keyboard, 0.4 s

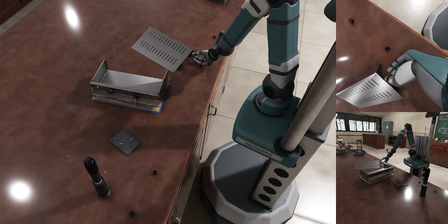R 130 899 1092, -78 28 56, 38 92 6, 14, tips 15 33 124, 21 61 125, 4 61 125. Base. Camera 944, -1 78 63, 100 1 0

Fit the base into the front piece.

> a13 w9 q1 x1
